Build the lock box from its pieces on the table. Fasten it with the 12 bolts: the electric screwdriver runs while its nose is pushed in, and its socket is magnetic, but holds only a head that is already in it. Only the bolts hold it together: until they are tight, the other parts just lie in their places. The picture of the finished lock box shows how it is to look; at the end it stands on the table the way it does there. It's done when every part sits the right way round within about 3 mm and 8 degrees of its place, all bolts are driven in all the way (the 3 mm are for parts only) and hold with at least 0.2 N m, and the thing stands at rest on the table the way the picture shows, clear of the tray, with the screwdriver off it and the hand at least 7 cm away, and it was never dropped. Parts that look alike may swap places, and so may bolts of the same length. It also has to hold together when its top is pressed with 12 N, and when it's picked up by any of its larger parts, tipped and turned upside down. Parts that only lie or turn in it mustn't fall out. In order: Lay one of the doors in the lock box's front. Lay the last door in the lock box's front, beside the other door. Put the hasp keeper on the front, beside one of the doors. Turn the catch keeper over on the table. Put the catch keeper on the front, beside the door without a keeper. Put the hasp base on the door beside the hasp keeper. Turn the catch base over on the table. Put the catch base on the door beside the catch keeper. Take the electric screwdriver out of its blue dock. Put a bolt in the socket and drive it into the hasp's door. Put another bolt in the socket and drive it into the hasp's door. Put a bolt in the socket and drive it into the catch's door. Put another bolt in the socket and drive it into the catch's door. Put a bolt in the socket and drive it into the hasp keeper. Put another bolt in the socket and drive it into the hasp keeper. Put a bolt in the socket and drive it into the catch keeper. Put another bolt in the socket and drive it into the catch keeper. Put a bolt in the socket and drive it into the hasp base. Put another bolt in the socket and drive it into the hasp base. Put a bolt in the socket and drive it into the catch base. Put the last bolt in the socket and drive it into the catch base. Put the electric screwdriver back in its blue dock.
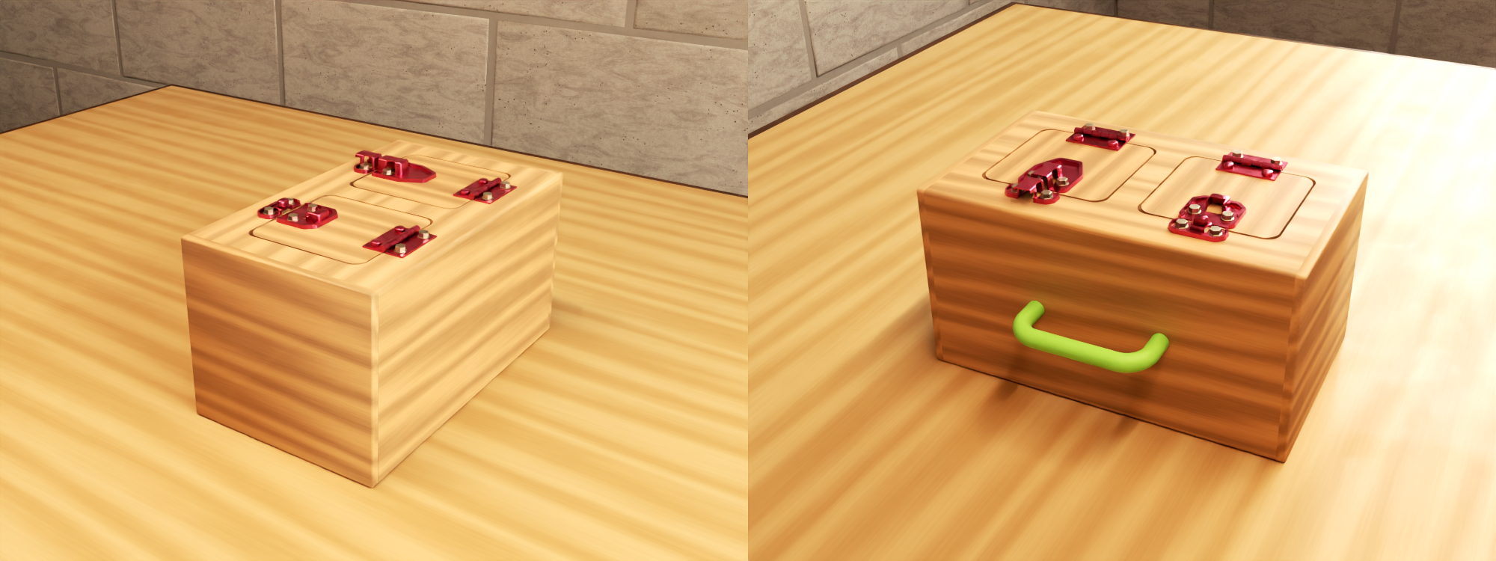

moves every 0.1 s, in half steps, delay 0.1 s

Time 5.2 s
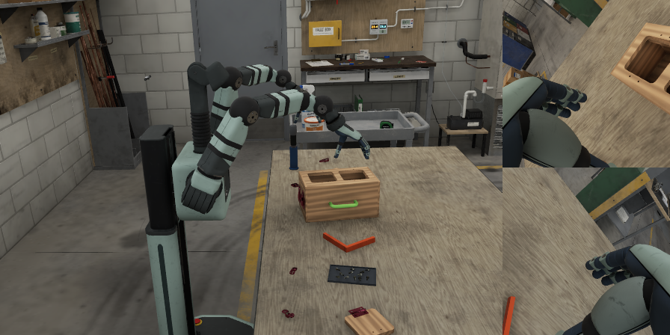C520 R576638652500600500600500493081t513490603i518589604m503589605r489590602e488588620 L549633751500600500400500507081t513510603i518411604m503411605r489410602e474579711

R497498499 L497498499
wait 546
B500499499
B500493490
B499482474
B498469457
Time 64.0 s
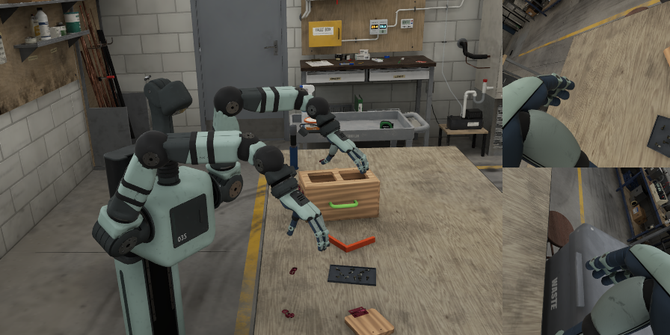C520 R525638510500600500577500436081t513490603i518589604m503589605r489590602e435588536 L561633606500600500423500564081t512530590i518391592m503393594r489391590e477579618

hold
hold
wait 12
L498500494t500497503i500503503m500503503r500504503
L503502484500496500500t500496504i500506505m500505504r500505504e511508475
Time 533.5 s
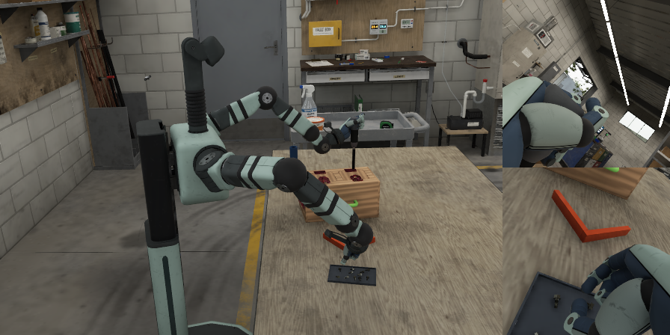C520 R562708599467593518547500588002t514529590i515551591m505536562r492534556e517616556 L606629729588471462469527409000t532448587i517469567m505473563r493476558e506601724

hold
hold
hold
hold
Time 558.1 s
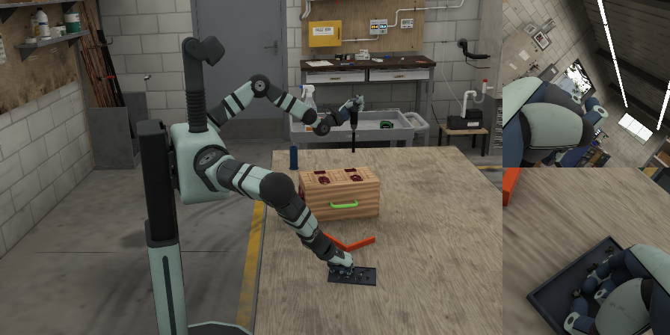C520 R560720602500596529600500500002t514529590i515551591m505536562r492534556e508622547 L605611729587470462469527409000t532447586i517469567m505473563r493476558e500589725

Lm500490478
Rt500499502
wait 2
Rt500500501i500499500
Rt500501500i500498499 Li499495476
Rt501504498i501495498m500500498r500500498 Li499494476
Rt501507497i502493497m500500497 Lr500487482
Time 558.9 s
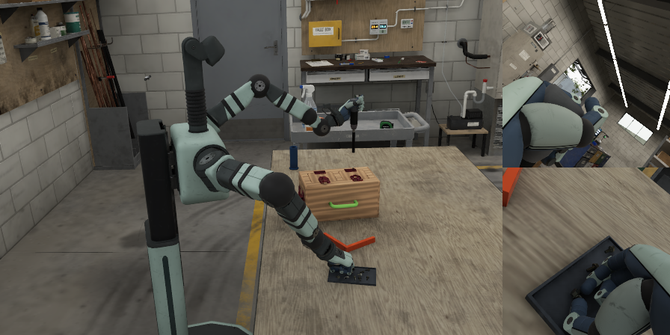C520 R560720602500596529600500500000t515530590i515548591m505536562r492534555e508622547 L605611729587470462469527409000t532447586i516469567m504473563r493476558e500589724

Ri501494497r500500497
Ri500497499m500500497
Ri500497499m500500497r500500498
Rt500504499i501496498r500500498 Lr501487483
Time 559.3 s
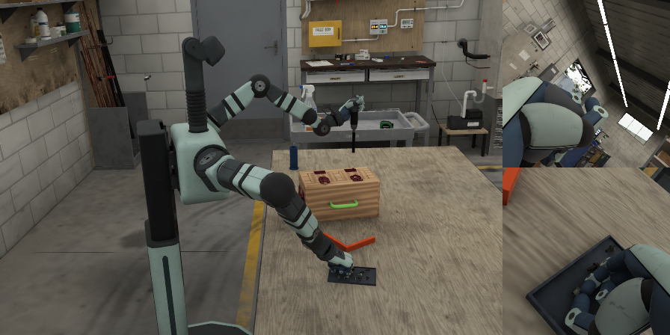C520 R560720602500596529600500500000t515533589i516545590m506536558r492534552e509622547 L605611729587470462469527409000t532447586i516469567m504473563r493476558e500589724

Rm500500497r500500498
Rt500502500i500497499r500500498 Li500495476
Rt500501500i500498499m500500498r500500498
Rt500504499i500496498m500501498r500501498
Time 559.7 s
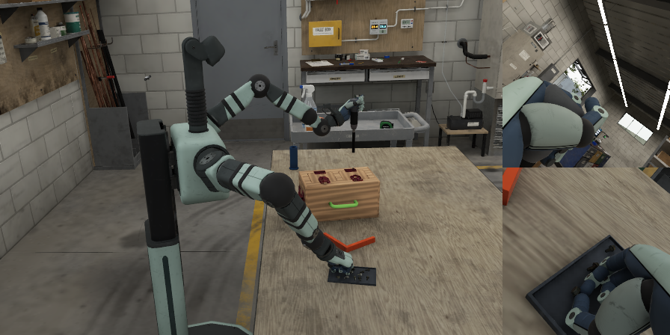C520 R560720602500596529600500500000t515533589i516545590m506536555r492534550e509622547 L605611729587470462469527409000t532447586i516469567m504473563r493476558e500589724

Rt500505498i501495497
Rt500506498i501494497r500501498
Rm500501499 Li501495476
Rr500501499
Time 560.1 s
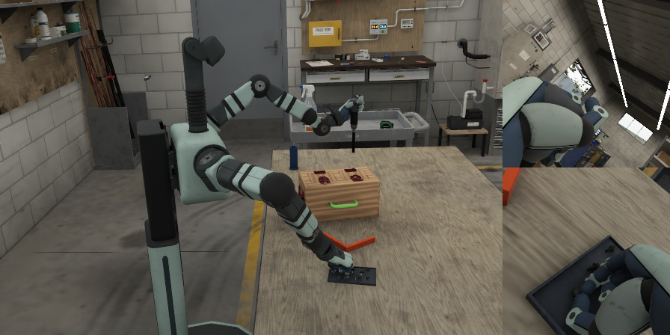C520 R560720602500596529600500500000t515533589i516545591m506537554r492535548e509622547 L605611729587470462469527409000t532447586i517469567m504473563r493476558e500589725

Rr500501499
hold
R498498501
R497492499
R496488499 Li500494476m501490479
R496484501
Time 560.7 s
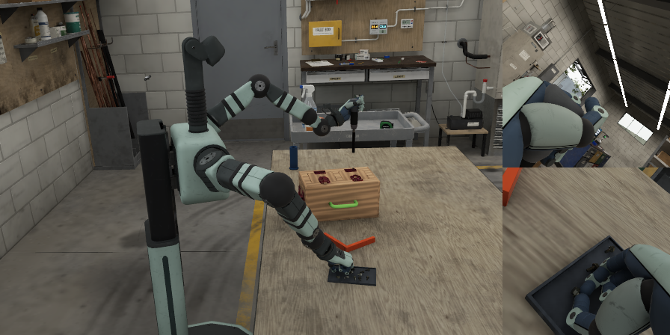C520 R560720602500596529600500500000t515534589i516545591m506538553r492536547e508622547 L605611729587470462469527409000t532447586i517469567m504473563r493476558e500589724

R498482501
R499484503
R497490503
R496494501
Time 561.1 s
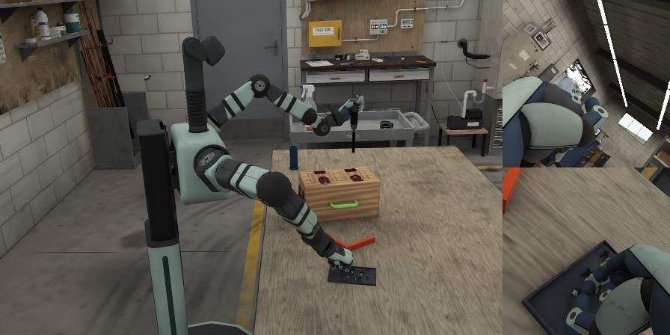C520 R560717602500596529600500500000t515534589i516545591m506538553r492536547e506621546 L605610729587470462469527409000t532447586i517469567m505473563r493476558e500589724

hold
Li499495476
hold
hold
hold
hold
hold
Li500495476
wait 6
Lt497490494
hold
hold
hold
hold
hold
Li501495476m500490478
hold
hold
Lt496490494
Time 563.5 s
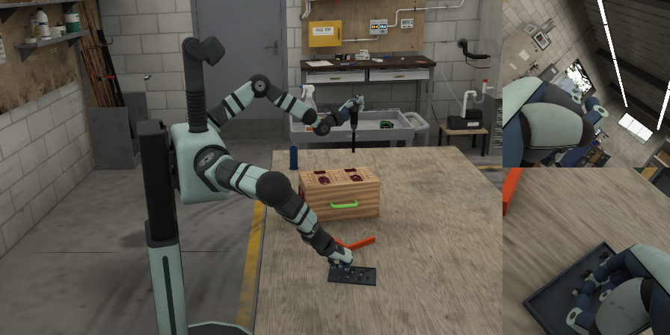C520 R560717602500596529600500500000t515534589i516545591m506538553r492536547e506621546 L605611729587470462469527409000t532447586i517469567m505473563r493476558e500589725

hold
Li500495476
hold
hold
Li500494476
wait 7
Lm501490479
Li499495476
hold
hold
Li500494476r501487484
hold
hold
hold
Lt495489494
hold
hold
Li500495476r501487483
hold
hold
Lt496489494
hold
Lt497489493
R498496501 L496496501
R498494501t501505498 L496492501m500490478
R502488506504500499500 L496486499
R511480513510500499500e497500499 L493480492
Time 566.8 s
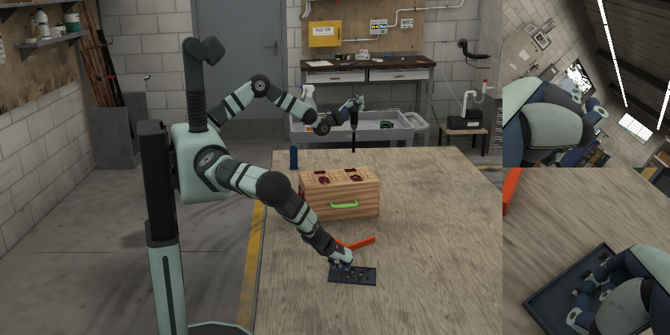C520 R560716602500596529600500500000t515534590i516545591m506538553r492536547e506621545 L605610729587470462469527409000t532447587i517469567m505473563r493476558e499589724

R521470525517500501500 L485474482
R532460538523500501500 L478470467e489480491
R542452549532500500500 L472470455
R551450559540500499500 L465476440
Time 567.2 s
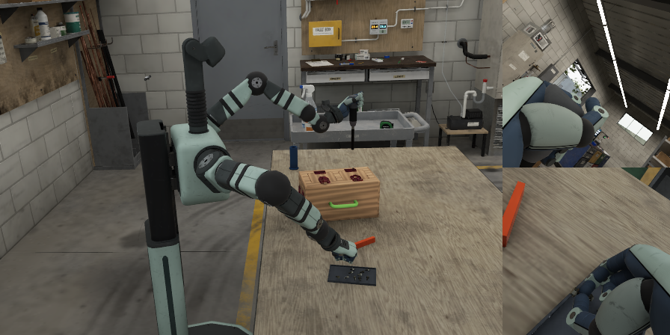C520 R565710608500592540600500500000t515534590i516545591m506538553r492536547e506620546 L603606725588470462470527409000t532447587i517469567m504473563r493476558e497586724

R555450562542502501500 L461478433
R557448563544500500500 L459476429
R555450562544500500500 L462476430
R555450564544502500500 L463476428i501495476
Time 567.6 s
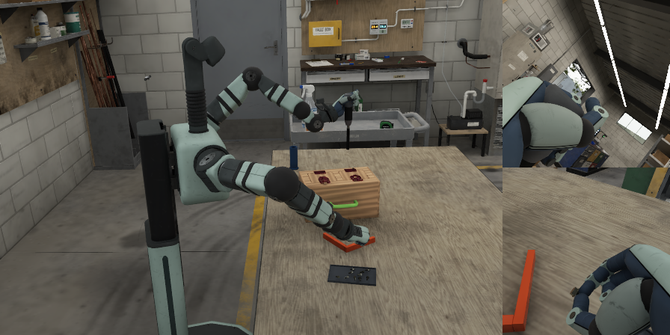C520 R579698623500573569600500500000t515534590i516545591m506538553r492536547e514620552 L595600710588470462470526409000t532447587i517469567m504473563r493476558e493582728

R552450567544502500500 L468474429
R542450568544502498500 L478472429
R529448573544502498500 L493472429m501490479
R512446574542502499500 L507474428
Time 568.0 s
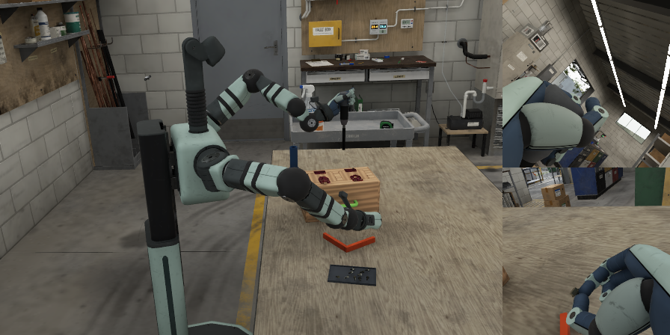C520 R589687638501547588600500499000t515534590i516545591m506538553r492536547e522625559 L590595694588470462470526408000t532447587i517469567m504473563r493476558e497587729

R501444578544500500500 L516472427499502498500i500495476
R491442581544500500500 L522470427
R487444582544502498500 L522472434
R487444587544502498500 L519474443
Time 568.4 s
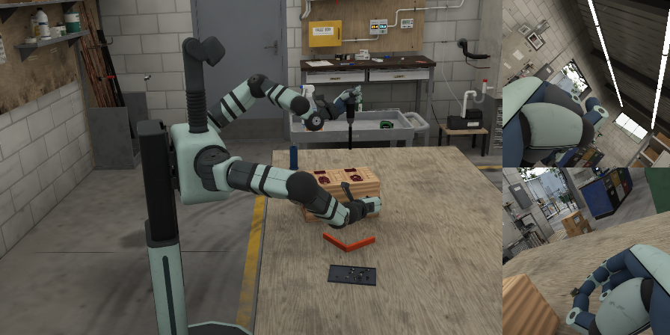C520 R590676652501521598600500499000t515534590i516545591m506538553r492536547e526629564 L593591681587469462469526409000t532447587i517469567m505473563r493476558e500589721

R488448584540500499500e526544552 L515478457
R489454573536500501500 L511482471e504502456
R489462556530502501500 L505488484
R491474541521502499500 L497494492
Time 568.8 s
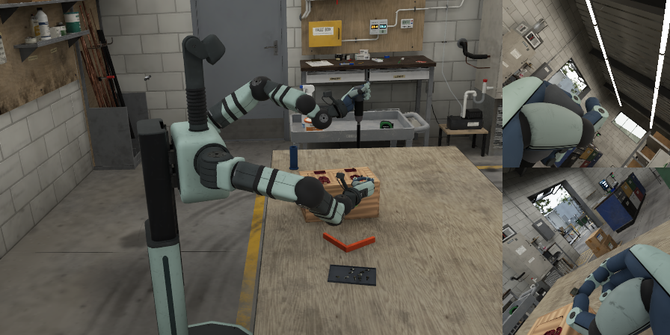C520 R588664669502491600600500498000t515534590i516545591m506538553r492536547e531637574 L598586671587469462469526409000t532447587i517469567m505473563r493476558e502589710

R494480525512500498500 Li499495476
R493494511 L494498502i499494476
R497496503502500499500 Lt496489494
hold
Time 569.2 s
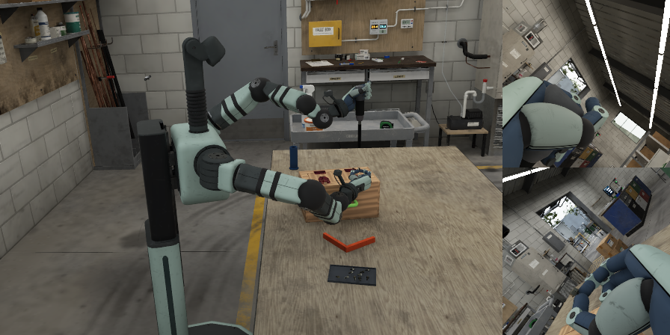C520 R587660675502481598600500498000t515534590i516545591m506538553r492536547e533640578 L598586669587469462469526409000t532447587i516469567m505473563r493476558e502590709

R496498501i501494496
hold
hold
Li500495476
hold
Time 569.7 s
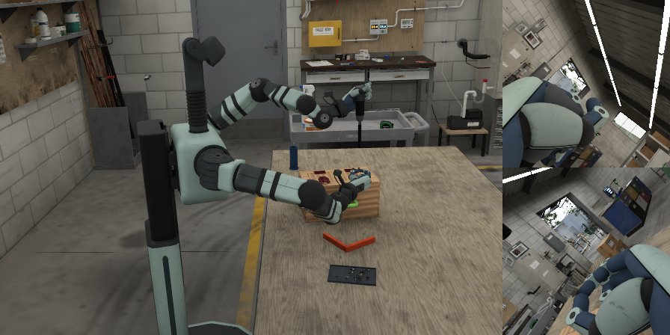C520 R587660675502481598600500498000t515534590i516545591m506538553r492536547e533640579 L598586669587469462469526409000t532448587i517469567m505473563r492476558e502590709

hold
Lr500487482
hold
hold
hold
Li501495476
hold
Lt496488493r501487483
Lm500490479
hold
hold
Li500495476
Lt496488492
hold
Li500494476
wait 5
L496502501m501490479
R498498501500496500500 L496512499500504500500i499495476
R498498501502492499500 L495526497502512499500
R498498501504488499500 L495540497502518499500
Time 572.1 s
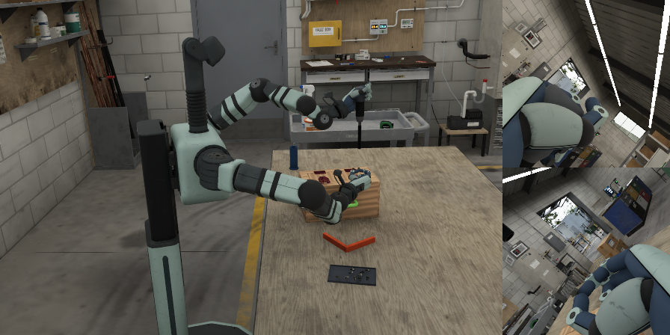C520 R588660675500481598600500500000t515534590i516545591m506538553r492536547e533640579 L598588669586469460467526409000t532447587i517469567m505473563r493476558e502590709

R497500503504486501500 L496550499501520502500i500494476
R497500503504482501500 L496554499501522502500i500495476
R499498503504482501500 L495546497500518500500
R498498501504484501500 L495534497500512500500
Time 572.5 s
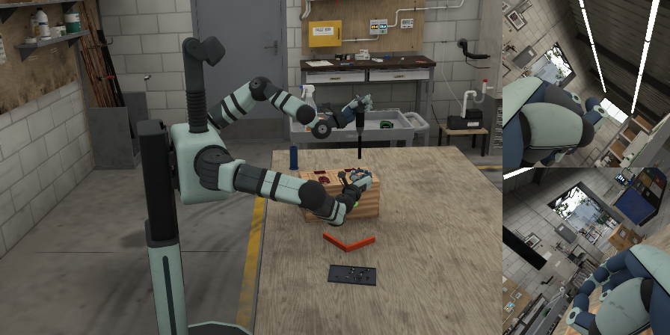C520 R587661675489477597599500511000t515534590i516545591m506538553r492536547e533642580 L598599668579469447454527415000t532447586i516469567m505473563r493476558e501589710

R498498501504488501500 L496520499501508502500
R496498501502492499500 L496510501r501487484
R496496501502494499500
hold
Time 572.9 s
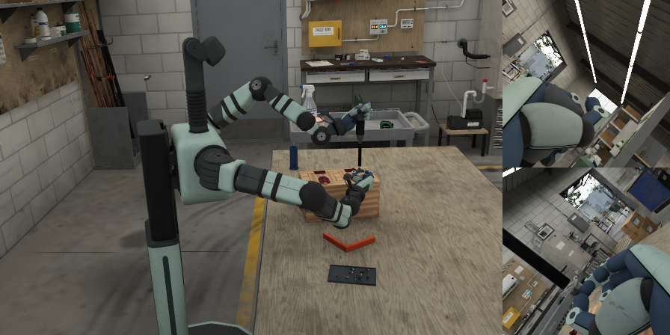C520 R587661675482475595598500519000t515534590i516545591m506538553r492536547e533643581 L597603667577469443450527418000t532447586i517469567m505473563r493476558e501589709

R496496501500500500500
R496498501
Rt500505497
hold
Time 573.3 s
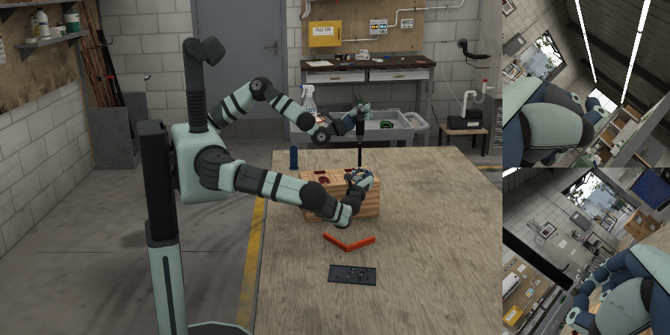C520 R587660675481475595598500519000t515534590i516545591m506538553r492536547e533643581 L597603667577470443450527418000t532447586i517469567m505473563r493476558e501589709

hold
hold
Lt496489494
hold
Li501495476
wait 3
R498496501507502496500
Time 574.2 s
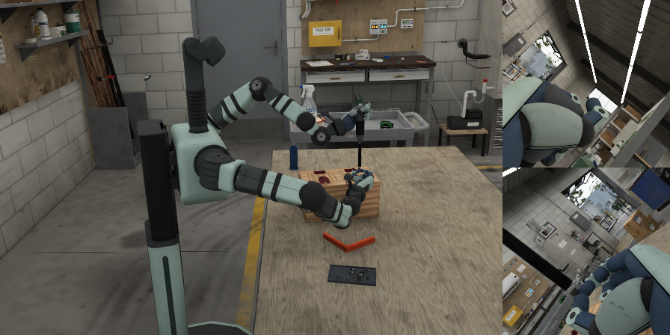C520 R587660675481475595598500519000t515534590i516545591m506538553r492536547e533643581 L598603667577470443450527418000t532448587i517469567m505473563r493476558e501589709

R499494503516502492500 Li500495476
R499496503524504490500 L496498501
R501496502526504489500
R498496501519502494500
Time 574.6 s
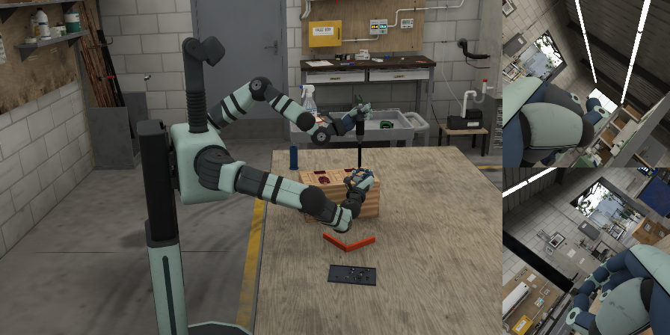C520 R588659675481466592598493517000t515534590i516545591m506538553r492536547e533649585 L597603667577470443450527418000t532448587i517469567m505473563r493476558e501589709

R496492501 Lt495488493
R496492501502502499500
hold
Lt496488492
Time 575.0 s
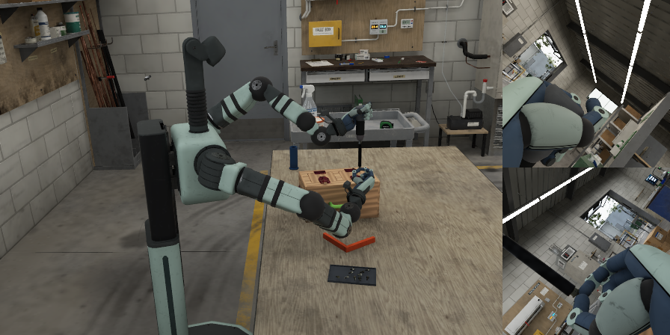C520 R588659675482459589598489515000t514533590i516545591m506538553r492536547e533653588 L597603667577469443450527418000t532448587i517469567m505473563r493476558e501589709

R497496505 Li499495476
hold
R497496505
hold
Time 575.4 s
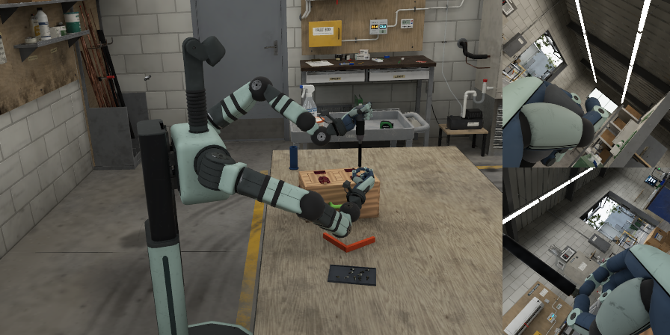C520 R588659675482459589598489515000t514533589i516545591m506538553r492536547e533653588 L598603667577470444450527418000t532447587i516469567m505473563r493476558e501589709

R497496503496500501500
R497496503492500503500
R499496503489500504500 Lt496489493i500495476
R498498501485500505500
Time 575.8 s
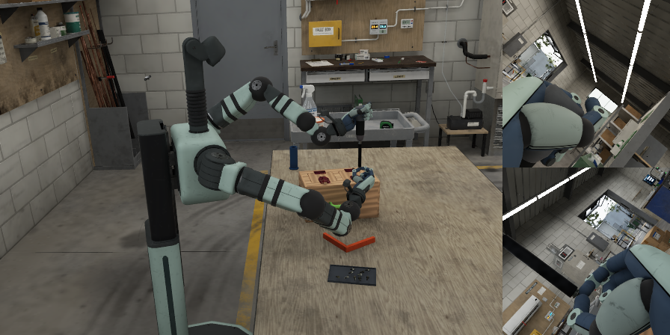C520 R588658676482462591598491516000t514533590i516545591m506538553r492536547e533650587 L598604667577470443450527418000t532447586i516469567m505473563r493476558e501589709

R496498499483500506500t501505497
R495498497484500508500
R495498497484500508500
R495498497487500504500
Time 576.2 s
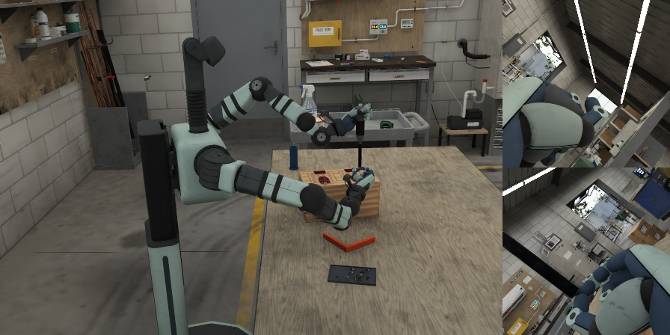C520 R588659676484471594599498516000t515533590i516545591m506538553r492536547e534643582 L597604667576469443450527418000t532447586i517469567m505473563r493476558e501589709

hold
R496498499
hold
R496496501
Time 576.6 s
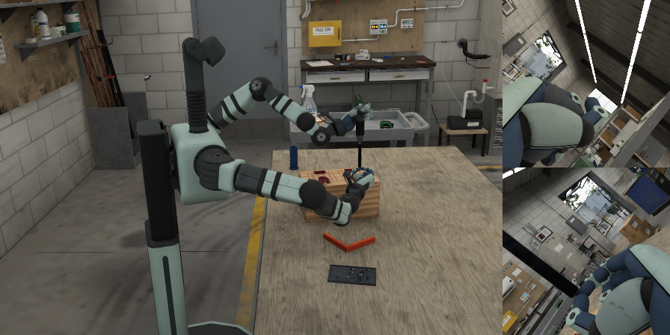C520 R588659675484475596599500516000t515533590i516545591m506538553r492536547e533641580 L597604667577469444450527418000t532447586i517469567m505473563r493476558e501589709

hold
hold
Lt497490494r501487483
Li501495476
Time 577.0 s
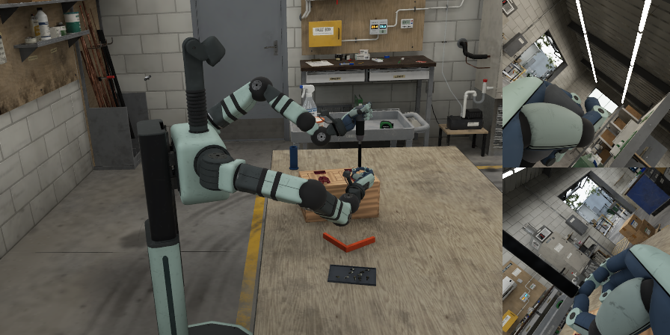C520 R588658675484475596599500516000t515533590i516545591m506538553r492536547e533641580 L597603667577469444450527418000t532447586i517469567m505473563r493476558e501589709

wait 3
Lr500487483
Li500495476
hold
Lt496490494
hold
hold
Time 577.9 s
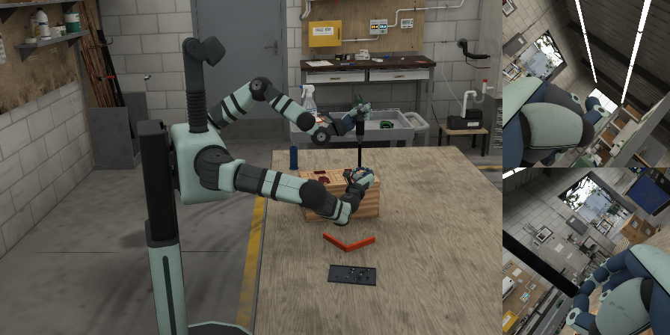C520 R588658675484475596599500516000t515533589i516545591m506538553r492536547e533641580 L597603667577469444450527418000t533447586i517469567m504473563r493476558e501589709

Li500494476
Lm500489480
hold
hold
Lt495490494
hold
Lr501487483
hold
hold
Li499495476
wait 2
L494498502502500499500t496490494
hold
Li500494476
Rt501506497 Li500495476
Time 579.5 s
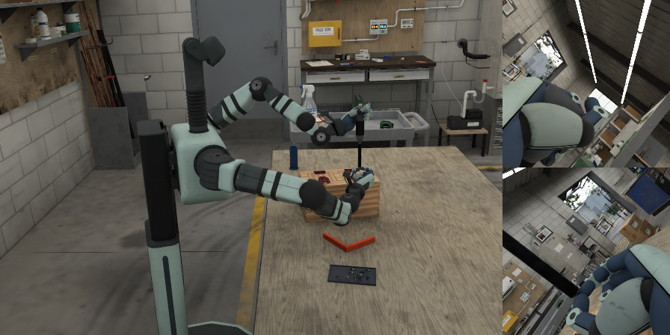C520 R588658675484475596599500516000t515533589i516545591m506538553r492536547e533641580 L597603667577469444450527418000t532447586i516469567m504473563r493476558e501589709

Lt497490494
Lm501490480
hold
hold
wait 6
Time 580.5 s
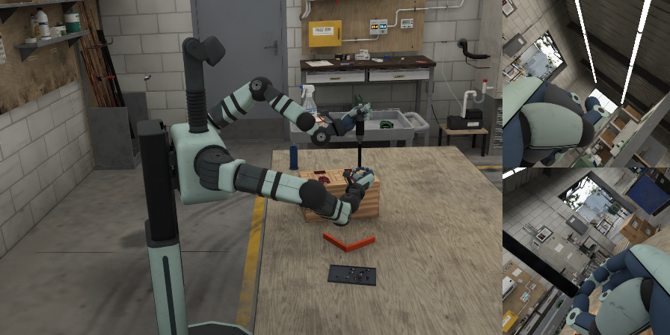C520 R588658675484475596599500516000t515533590i516545591m506538553r492536547e533641580 L597604667577469444450527418000t533447586i517469567m505473563r493476558e501589709

Li501495476
hold
Lt496490494
hold
hold
Li500495476
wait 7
Li499495476
Li499494476
Lt495490494
hold
hold
hold
hold
Li500495476
Lt496490494
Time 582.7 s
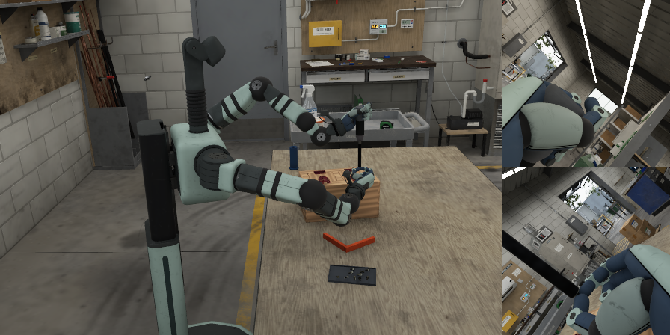C520 R588658675484475596599500516000t515533590i516545591m506538553r492536547e533641580 L597604667577469444450527418000t532447586i517469567m505473563r493476558e501589709

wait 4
Lt497490494
hold
Li501495476
hold
Rt502506497
hold
Lm500490480
Li500495476
Rt501506497
hold
hold
Lt496490494
hold
hold
hold
Li499495476
Li499494476
hold
L497498503
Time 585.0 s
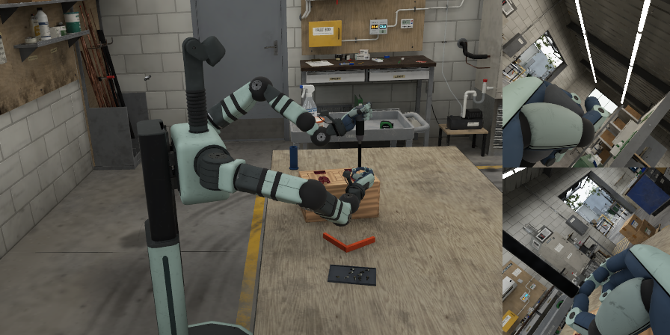C520 R588658675484475596599500516000t515533590i516545591m506538553r492536547e533641580 L597604667577469444450527418000t533447586i516469567m504473563r493476558e501589709

hold
hold
Li500495476
hold
Lt495490494
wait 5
Lt496490494
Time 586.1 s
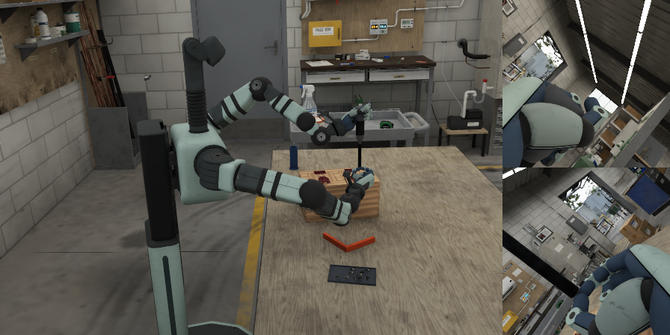C520 R588658675484475596599500516000t515533590i516545591m506538553r492536547e533641580 L597604667577469444450527418000t532447586i517469567m504473563r493476558e501589709

Li501495476
Lm501490480
hold
hold
Lt497490494
Li500495476
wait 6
Li499494476
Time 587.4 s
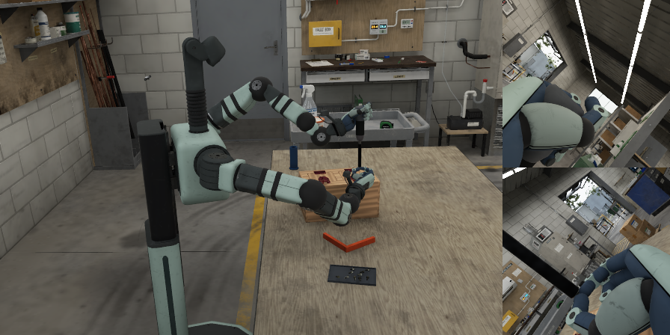C520 R588658675484475596599500516000t515533590i516545591m506538553r492536547e533641580 L597604667577469444450527418000t533447586i517469567m505473563r493476558e501589709

Rt500503498i500497498
Rt500499500i500499500
Ri500501500
Rt500499500 Lt496490494
Rt500499500i500502500 L496496501
Rt501498500i500502500
